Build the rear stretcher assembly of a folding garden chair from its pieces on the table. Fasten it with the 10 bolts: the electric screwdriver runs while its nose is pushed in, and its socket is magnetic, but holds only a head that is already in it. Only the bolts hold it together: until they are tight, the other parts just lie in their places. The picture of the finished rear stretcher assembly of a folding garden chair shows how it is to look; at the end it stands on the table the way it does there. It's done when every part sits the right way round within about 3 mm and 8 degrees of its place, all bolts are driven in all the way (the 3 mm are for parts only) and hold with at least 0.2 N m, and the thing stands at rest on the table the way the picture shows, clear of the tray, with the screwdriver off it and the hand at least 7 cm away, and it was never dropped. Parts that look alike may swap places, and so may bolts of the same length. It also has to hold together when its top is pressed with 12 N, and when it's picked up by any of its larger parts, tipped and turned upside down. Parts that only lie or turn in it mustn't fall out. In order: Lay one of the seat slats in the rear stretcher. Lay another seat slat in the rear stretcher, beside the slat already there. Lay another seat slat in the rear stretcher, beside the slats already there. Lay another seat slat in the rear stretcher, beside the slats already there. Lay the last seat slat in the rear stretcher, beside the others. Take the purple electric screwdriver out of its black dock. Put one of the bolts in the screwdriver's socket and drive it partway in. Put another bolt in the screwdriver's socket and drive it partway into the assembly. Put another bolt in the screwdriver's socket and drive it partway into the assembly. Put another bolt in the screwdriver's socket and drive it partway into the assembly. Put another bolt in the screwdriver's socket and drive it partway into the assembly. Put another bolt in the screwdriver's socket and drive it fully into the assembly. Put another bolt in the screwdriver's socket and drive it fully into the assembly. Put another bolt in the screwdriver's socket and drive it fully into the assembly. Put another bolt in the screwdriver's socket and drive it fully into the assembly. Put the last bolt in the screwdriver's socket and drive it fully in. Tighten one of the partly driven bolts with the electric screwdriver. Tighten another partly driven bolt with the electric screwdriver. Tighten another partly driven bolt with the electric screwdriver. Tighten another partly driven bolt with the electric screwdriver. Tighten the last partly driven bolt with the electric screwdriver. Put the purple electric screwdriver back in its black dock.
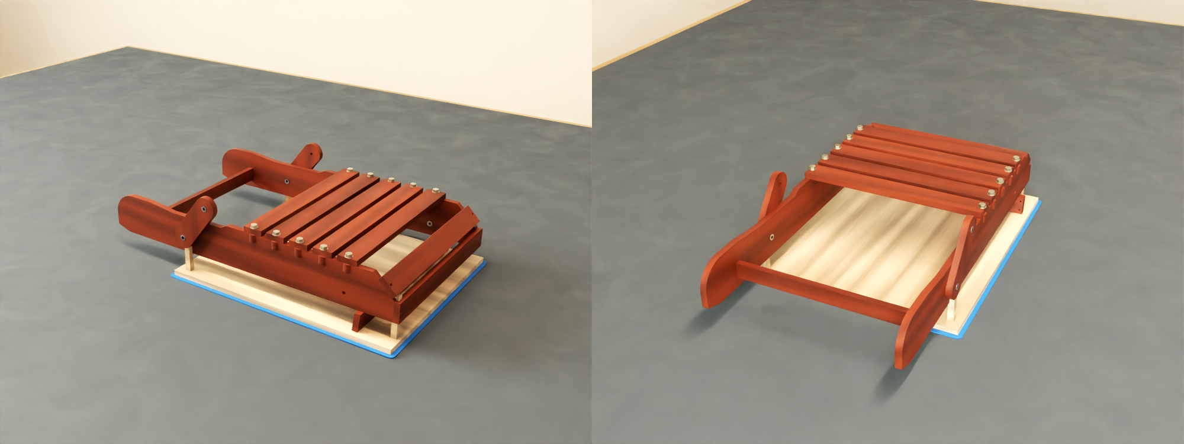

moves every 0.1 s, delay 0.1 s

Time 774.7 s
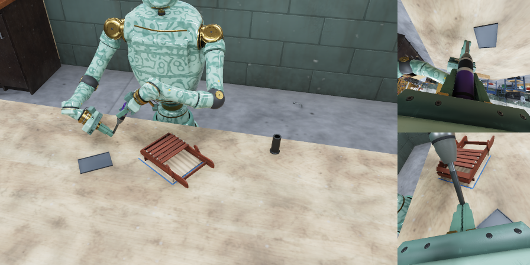C540 R400774575578561488485500401002e359753653 L411742574425566511485500401032e517732586

R501499501
R500502501
R499503501
R499502501
hold
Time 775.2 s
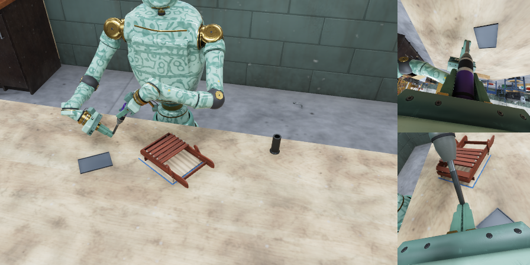C540 R399775575579560488485500401001e359754653 L411743574425566511485500401032e517733587

R500500501
hold
hold
hold
hold
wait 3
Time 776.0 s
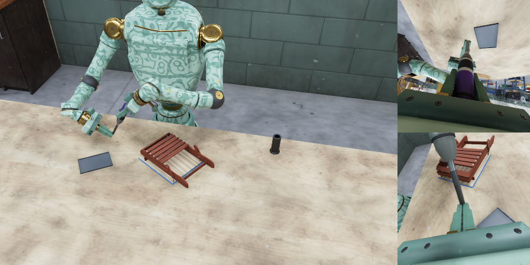C540 R399775576579560488485500401001e359754653 L411743574425566511485500401032e517733587

hold
hold
hold
hold
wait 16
R501500501500500500515
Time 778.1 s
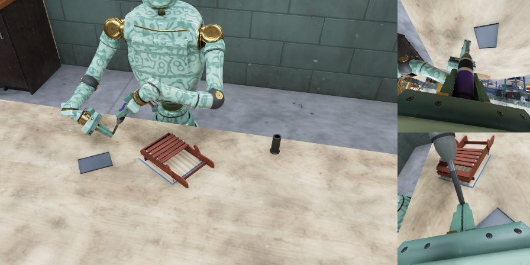C540 R399775576579560488485500401002e359754653 L411743574425566511485500401032e517733587

R501500501500500500508
hold
hold
R498498500
R491493501
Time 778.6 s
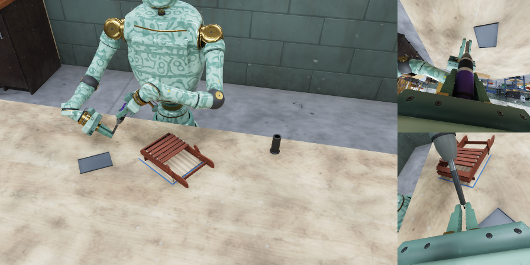C540 R399776576579560488485500401010e359754653 L411743574425565511485500401032e517733587

R482488503499498502500
R474483506497490509500
R467480508495482515500e476473486 L502499500
R461477510494475520500 L510498493499500497500
R458476512494470522500 L519498485499500493500
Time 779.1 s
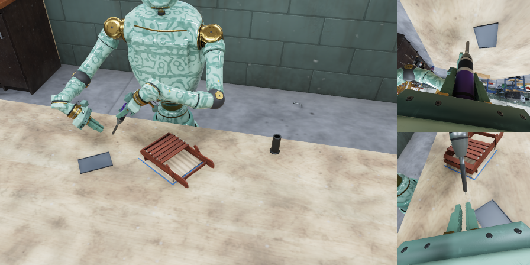C540 R386768578570572498504494400010e350746650 L411743573425566511485500401032e517733587

R458475512496468521500e473450480 L528498477499500490500
R461475510498469518500e476447482 L534498472498500489500
R469480508500475514500 L537497470498500488500
R478486506501482509500e490469491 L538497469498500487500
R489493503501491505500 L538496469498500487500
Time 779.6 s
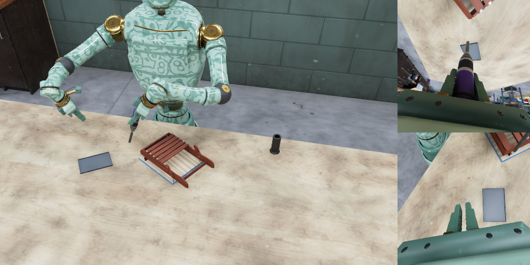C540 R367757583539589521552497415010e337722641 L426742561438578509485500401032e524723582

L538497469498500487500
R500499501 L537496469498500487500
L536496471498500487500
L529499477498500490500
L521503484498500493500
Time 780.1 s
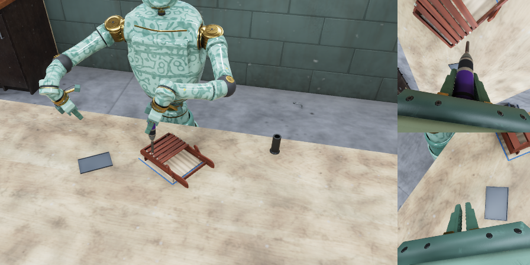C540 R364755584534591525559500419010e336717640 L448741543460592506485500401032e528711578

L512508492499500496500
L504510498
L501507501
hold
hold
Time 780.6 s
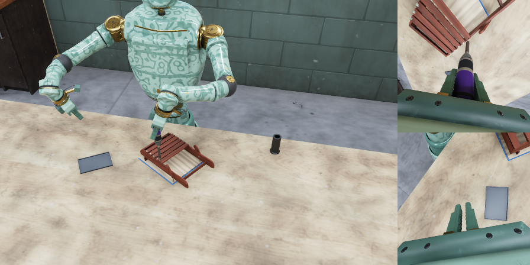C540 R364755584534591525559500419010e336718640 L452745540465593506485500401032e528710578

hold
hold
hold
hold
hold
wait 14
